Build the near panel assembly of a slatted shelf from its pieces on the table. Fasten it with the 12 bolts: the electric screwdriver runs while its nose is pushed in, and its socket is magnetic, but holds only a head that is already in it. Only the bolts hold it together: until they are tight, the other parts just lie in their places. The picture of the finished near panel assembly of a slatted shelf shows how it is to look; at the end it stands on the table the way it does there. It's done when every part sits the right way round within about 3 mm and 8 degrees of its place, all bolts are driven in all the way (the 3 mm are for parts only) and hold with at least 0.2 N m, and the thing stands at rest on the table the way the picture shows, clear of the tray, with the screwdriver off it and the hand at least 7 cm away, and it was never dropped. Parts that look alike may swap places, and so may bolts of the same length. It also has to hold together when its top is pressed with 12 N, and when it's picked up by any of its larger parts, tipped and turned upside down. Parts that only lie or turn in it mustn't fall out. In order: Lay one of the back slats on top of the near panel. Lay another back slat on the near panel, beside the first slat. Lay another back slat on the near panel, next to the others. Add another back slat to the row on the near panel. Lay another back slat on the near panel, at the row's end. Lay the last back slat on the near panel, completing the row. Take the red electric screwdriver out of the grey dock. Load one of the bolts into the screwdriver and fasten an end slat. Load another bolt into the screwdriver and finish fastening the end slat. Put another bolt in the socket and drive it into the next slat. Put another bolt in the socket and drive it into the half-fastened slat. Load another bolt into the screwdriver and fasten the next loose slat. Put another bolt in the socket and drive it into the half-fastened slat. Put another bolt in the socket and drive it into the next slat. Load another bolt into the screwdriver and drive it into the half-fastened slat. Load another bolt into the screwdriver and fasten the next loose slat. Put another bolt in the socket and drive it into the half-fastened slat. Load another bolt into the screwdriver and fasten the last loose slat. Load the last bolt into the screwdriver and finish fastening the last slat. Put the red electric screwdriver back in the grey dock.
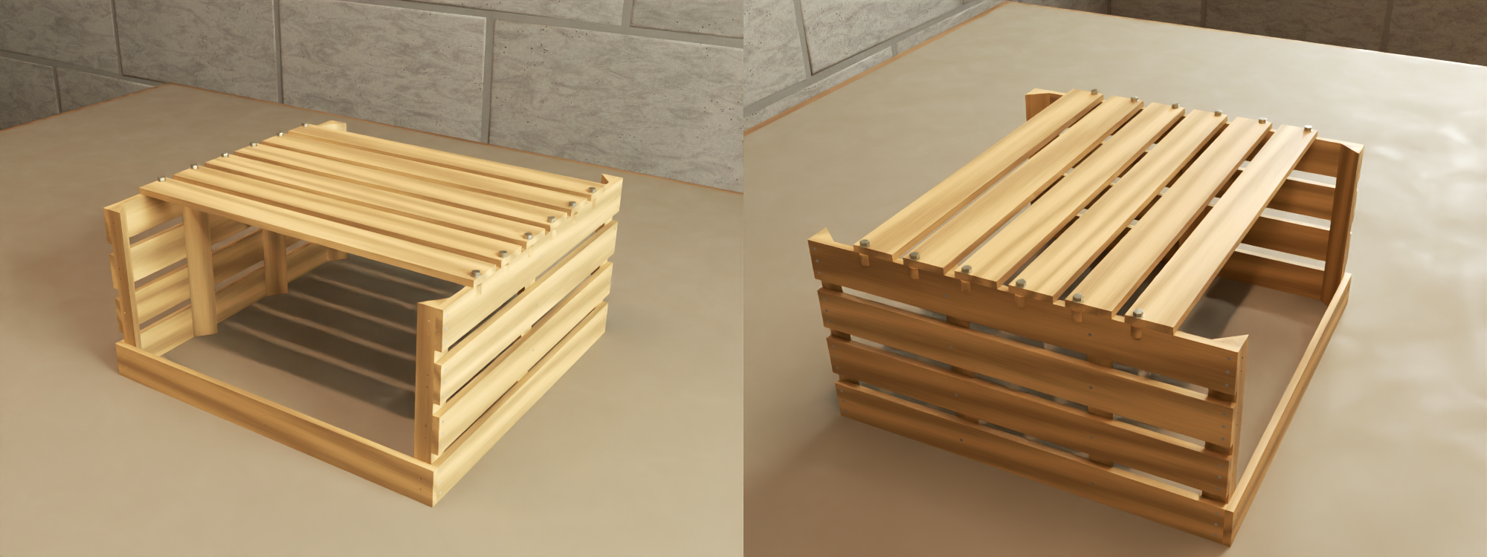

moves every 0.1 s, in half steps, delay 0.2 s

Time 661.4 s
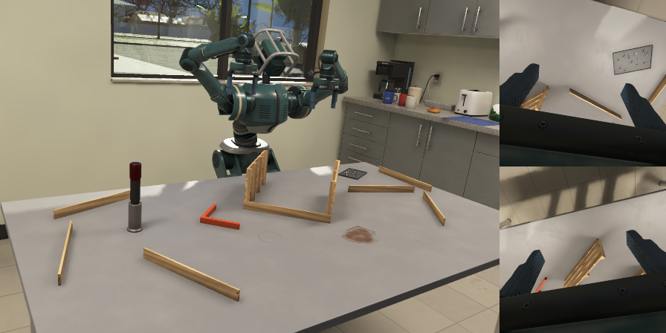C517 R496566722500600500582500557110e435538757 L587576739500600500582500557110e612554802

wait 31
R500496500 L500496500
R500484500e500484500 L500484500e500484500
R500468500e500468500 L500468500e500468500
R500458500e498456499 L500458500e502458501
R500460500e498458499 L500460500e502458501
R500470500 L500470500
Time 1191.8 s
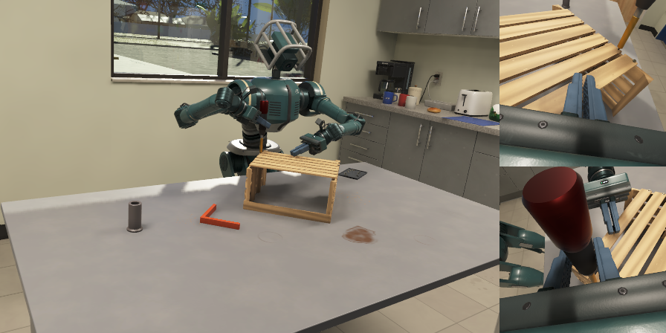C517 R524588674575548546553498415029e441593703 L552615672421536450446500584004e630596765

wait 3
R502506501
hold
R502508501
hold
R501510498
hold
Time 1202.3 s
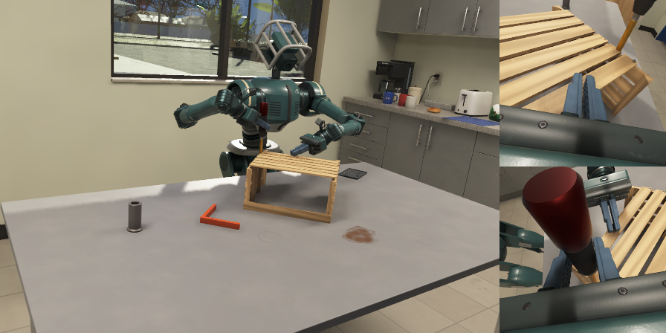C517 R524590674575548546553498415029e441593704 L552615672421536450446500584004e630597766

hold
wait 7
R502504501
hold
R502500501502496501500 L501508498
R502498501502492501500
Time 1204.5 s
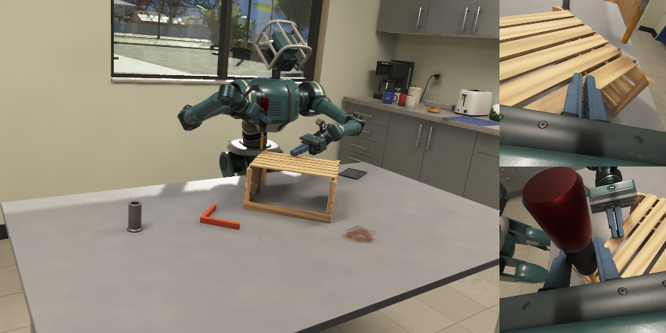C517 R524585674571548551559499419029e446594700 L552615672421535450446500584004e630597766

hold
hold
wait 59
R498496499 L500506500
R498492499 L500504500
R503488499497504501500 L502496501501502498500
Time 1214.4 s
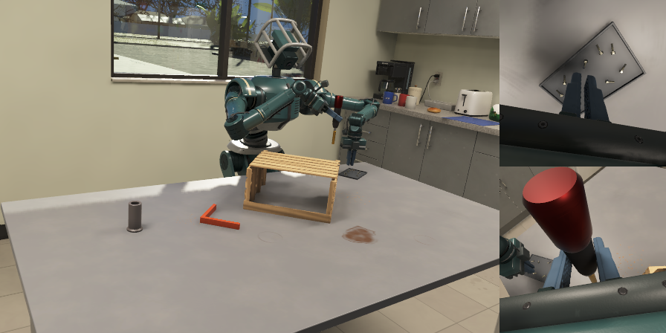C517 R601582707587549493493498400029e495596687 L631645763500600501599500511007e662584831

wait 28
L502506501
L502514501
L504526502500498500500
L504534500
L504532500
L502524501
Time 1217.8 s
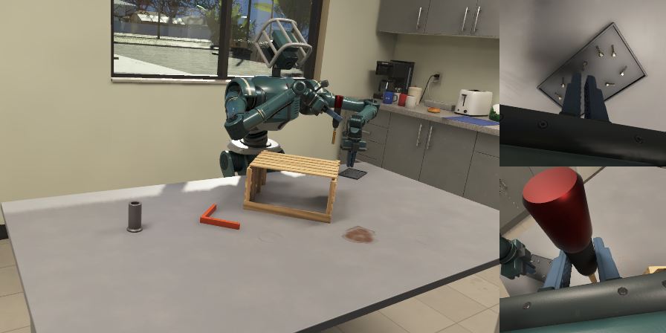C517 R601582707587549493493498400029e495596687 L632649763500600501599500512007e662585831

L499518502
L499512502
L500506500
L500504500
hold
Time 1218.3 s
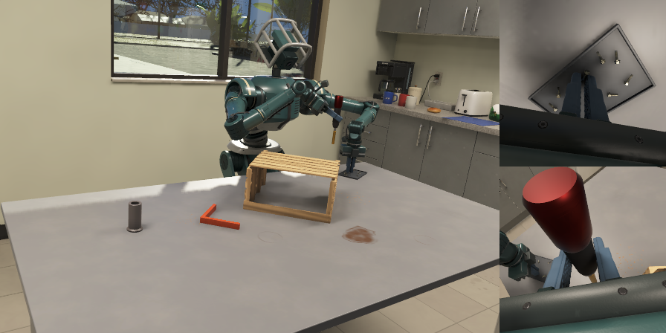C517 R601582707587549493493498400029e495596687 L632654763500600501599500512007e662587831

L500502500
hold
L500502500500498500493
hold
hold
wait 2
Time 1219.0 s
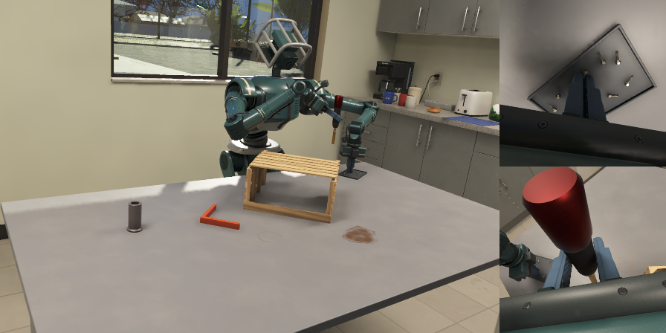C517 R601582707587549493493498400029e495596687 L632654763500600501599500513002e662587831

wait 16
L500500500
L500496500
L499486497502496501500
L501476489506490501500
L505468473514478503500
L506462458522466505500
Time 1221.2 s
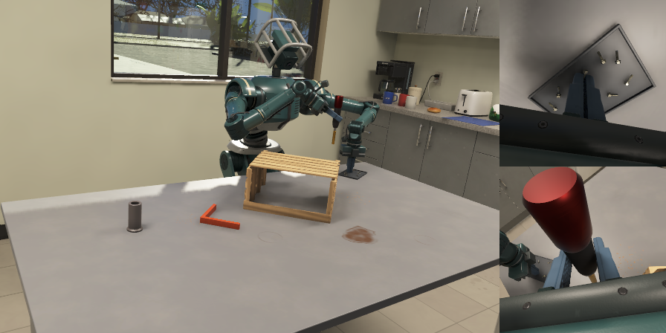C517 R601582707587549493493498400029e495596687 L632652763499600502599500515002e662586829

L506458445529454508500
L502454434532444512500
L498458434532440516500
L492462436529440522500
L487470437526440524500
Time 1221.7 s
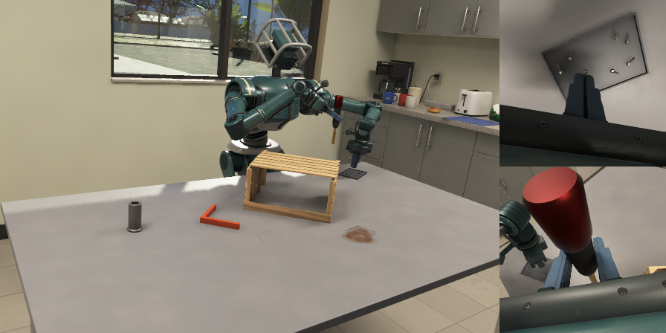C517 R601582706587549493493498400029e495596687 L633641749486596524585500553002e660585807

L482474439524440528500
L478478442522440531500e482508460
L474478442517440533500
L470480444512442533500
L464480448507442535500
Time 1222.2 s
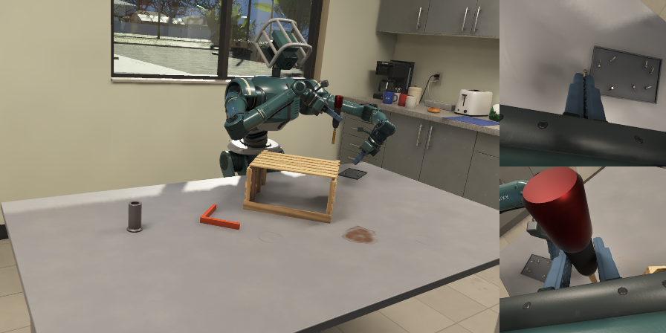C517 R601582707587549493493499400029e496597687 L629634733447581526544499590002e655588793

L458480450503442538500
L455476452501440538500
L451474455497440541500
L449472458493440541500
L447472464487438538500
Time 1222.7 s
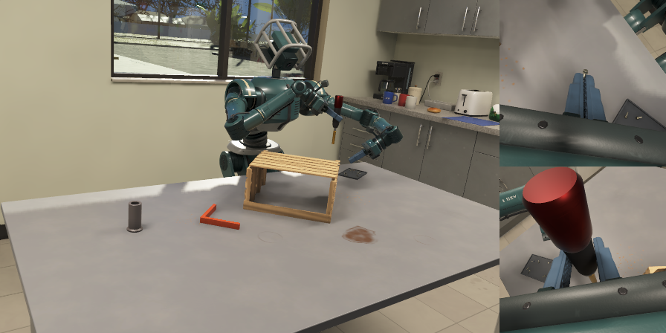C517 R601582706587549493493499400029e496596687 L618628719418556492491500600002e656596800

L447470468484440537500
L446468475483446534500
L448468478485454526500e496524547
L457470483489468517500
L464474486493482510500
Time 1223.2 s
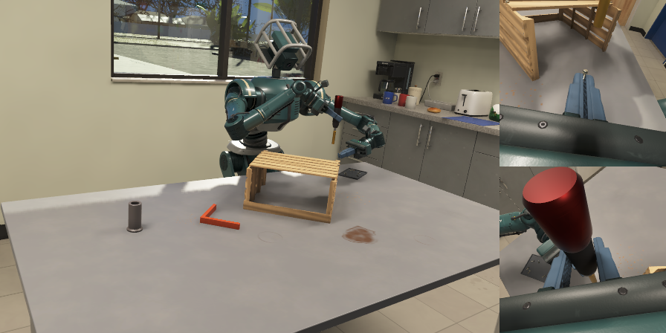C517 R601582707587549493493499400029e495596687 L604621710421523443442499581002e657606817

L477484488
L487488491497498501500
R500498500 L493492496
L496496500
hold
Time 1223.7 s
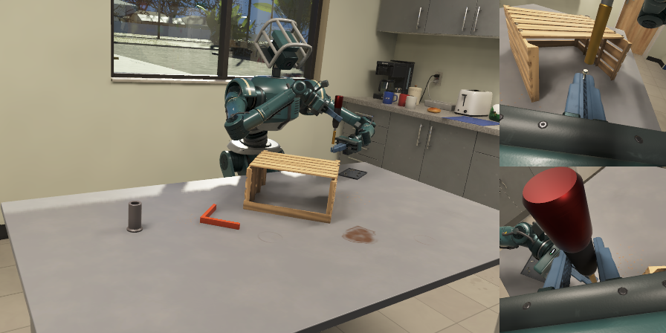C517 R601582706587549493493498400029e495596687 L597615707427515433432499573002e656606816

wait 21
L498498499
L499494497
L499490497
L499490497
L500494500
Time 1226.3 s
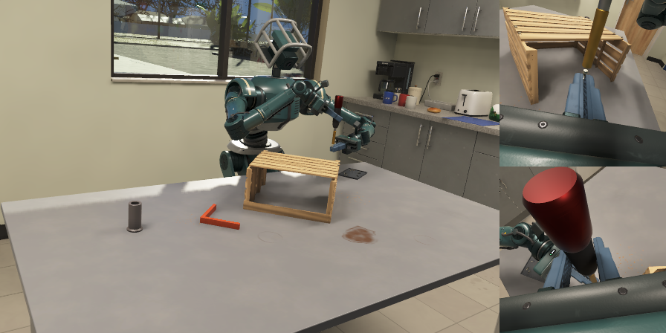C517 R601582706587549493493498400029e495596687 L597614707427515433432499573002e656605815

L502496501
L504498502
L504498502
L504496502
hold
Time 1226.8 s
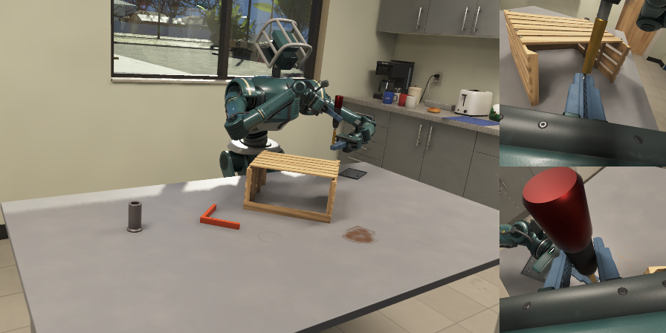C517 R601582706587549493493498400029e495596687 L597613707427515433432499573002e657605816

hold
L498498499
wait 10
L500496500
hold
L499494502
hold
L497496501
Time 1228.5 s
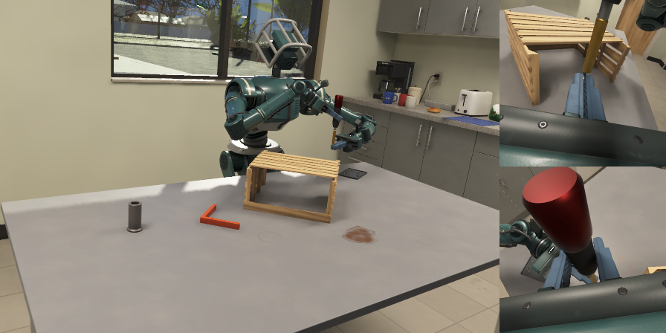C517 R601581706587549493493498400029e495596687 L598613707427516433432499573002e657604816

L498496499499502502500
R503500499500496500500 L498496499499506502500
R503500499501488498500 L499498502499512502500
R501500503501480498500 L499498502497520501500
R500500504500474500500 L499498502500526500500
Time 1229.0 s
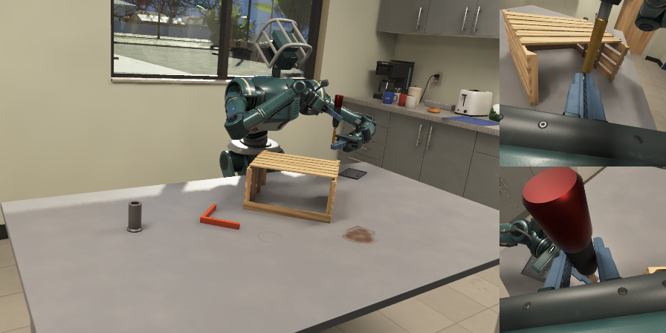C517 R601581706587549495495498400029e495596687 L597612707426516435434499575002e656605814

R500500504499470502500 L499496502500530500500
R500500504500468500500 L500496500500532500500
R500500504500466500500 L500496500499534502500
R497500505500464500500 L500496500499534502500
R497502505500464500500 L500500500499534502500
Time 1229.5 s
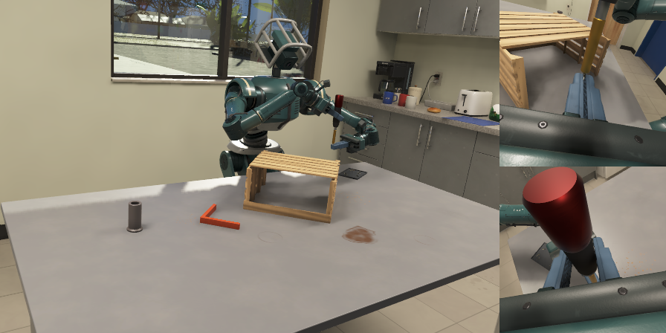C517 R601581707585549518521499402029e494597687 L597612707411516457456499590002e653606804

R497500505500466500500 L498500499500534500500e478484437
R497500505500470500500 L497502501500532500500
R497498505501474498500 L500500500500528500500
R496500503501480498500 L500502500500520500500
R497500501500488500500 L500500500500510500500
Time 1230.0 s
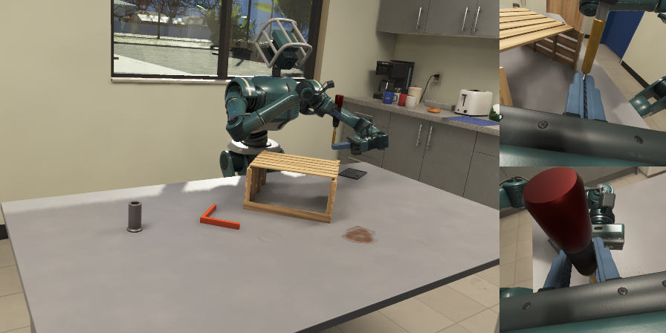C517 R600581709576549543550499413029e498598688 L597612707402515486486499599002e647603788

R499500502500498500500 L499500502500500500500
R501500503500508500500 L500500500500492500500
R503500499500518500500 L500500500500482500500
R503498499500526500500 L499498502500474500500
R503498499500530500500 L499496502500470500500
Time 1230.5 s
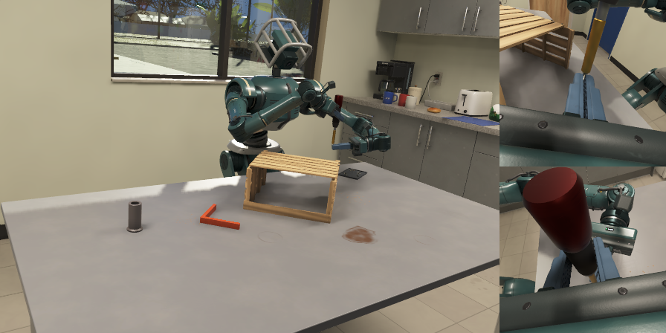C517 R600581709574549546554499416029e499598688 L597613707402516490490499600002e647603787

R502498496500534500500 L500498500500466500500
R501500494500534500500 L501498498500466500500
R501498494501534498500 L501500498500466500500
R501498494500534500500 L500498500500466500500
R501496494500534500500 L502498501499466502500
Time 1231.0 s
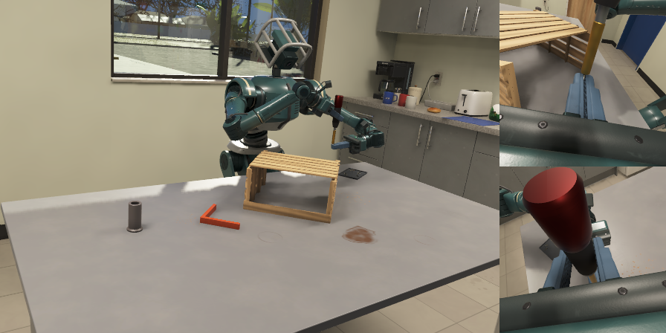C517 R601581708584549521525499403029e493596687 L597612707409516461460499592001e653606805

R500498496501532498500 L502500501499470502500
R500500496501526498500 L501502498500474500500
R499498497500518500500 L501500498500480500500
R500498500500512500500 L501498498500488500500
R499500502500506500500
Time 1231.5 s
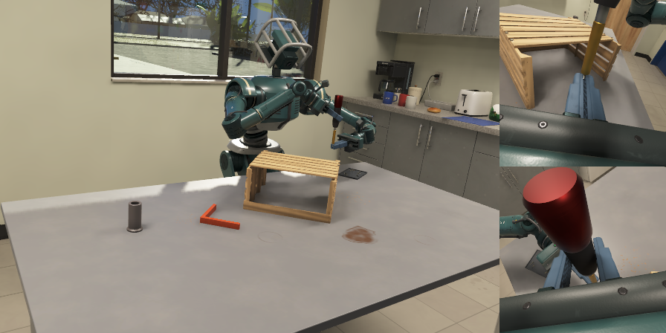C517 R601581706587549498498499400029e494594687 L597612707424515437436499577002e656605815

R499500502500502500500 L501500498500498500500
hold
hold
hold
hold
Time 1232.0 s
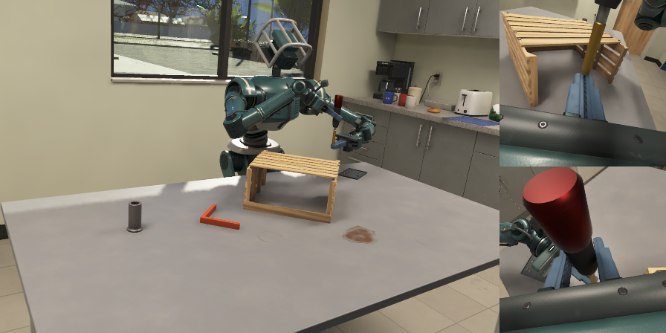C517 R601581706587549494494498400029e494594687 L597612707426515434433499575001e656605815

hold
L500500500500500500514
L500500500500500500506
hold
L500502500
L500502500
L500502500
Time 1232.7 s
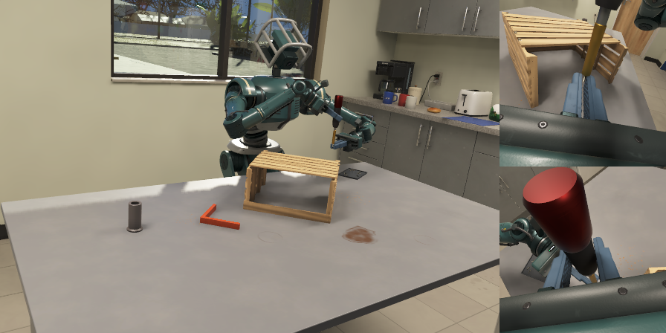C517 R601581707587549494494498400029e494595687 L597612707426515434433499575004e656605815

hold
L500504500
L500508500
L500514500
L499516502
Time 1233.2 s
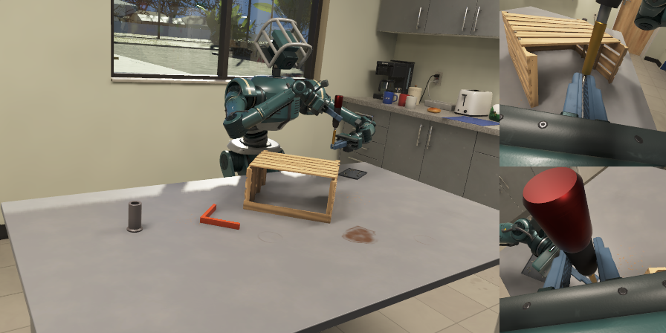C517 R601581707587549494494498400029e494595687 L597613707426515434433499575004e656606815

L500516500
L500514500e501498498
L500508500
hold
hold
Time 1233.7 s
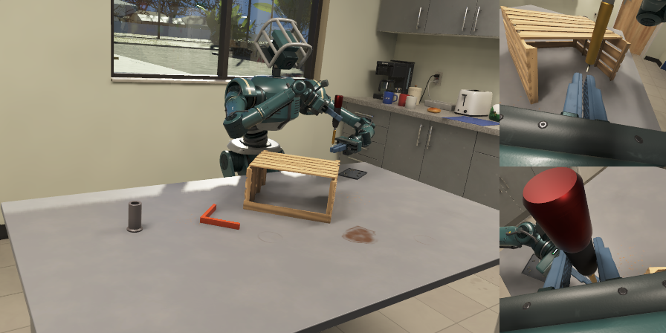C517 R601581707587549494494499400029e494594687 L597617707426515434433499575004e656607815

hold
hold
hold
hold
hold
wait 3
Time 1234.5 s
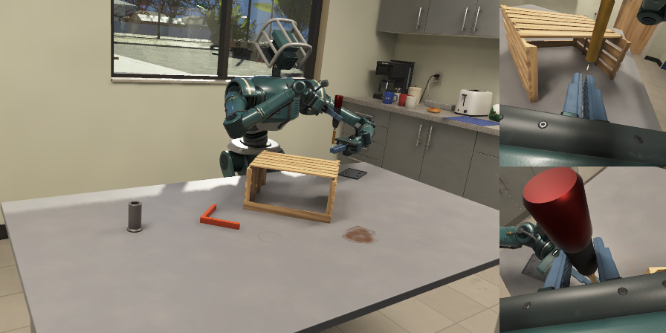C517 R601581707587549494494499400029e494594687 L597617707426515434433499575004e656606815

hold
hold
hold
hold
hold
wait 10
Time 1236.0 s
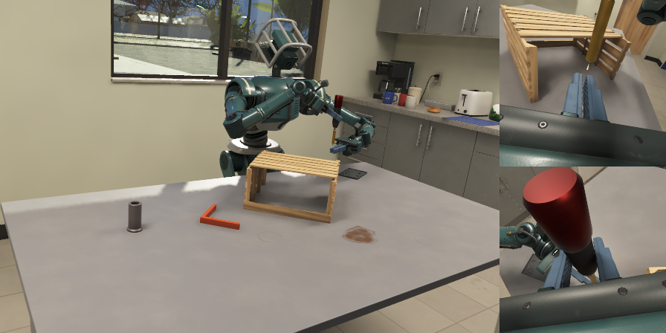C517 R601581707587549494494499400029e494594687 L597617707426515434433499575004e656606815

hold
hold
hold
hold
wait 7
R498496499
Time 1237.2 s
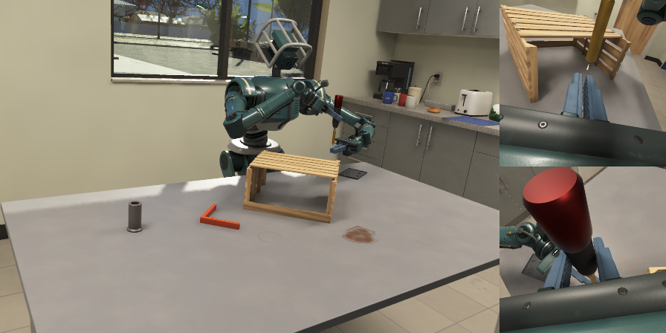C517 R601581707587549494494499400029e494594687 L597617707426515434433499575004e656606815

R498494499
R493488496
R486482493500498500500
R472472484500496500500
R461464476500492500500
R447462468500490500500
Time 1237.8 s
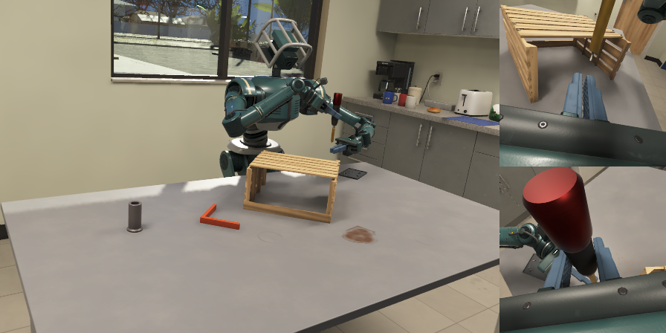C517 R598577705587549495495499400029e491593686 L598617707426515434433499575004e656606815

R436464463500490500500
R426470456501492498500
R423474449501492498500
R424478450500490500500
R428482452500490500500
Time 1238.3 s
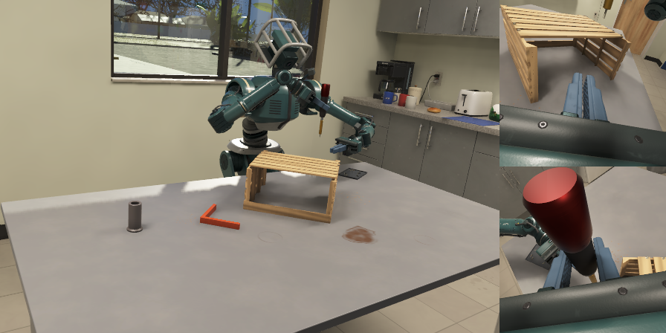C517 R582569695587548502503499400029e479590687 L598617707426515434433499575004e656606815

R431490451500492500500
R430498449500492500500
R427502449500492500500
R424502450500492500500
R426504451500492500500
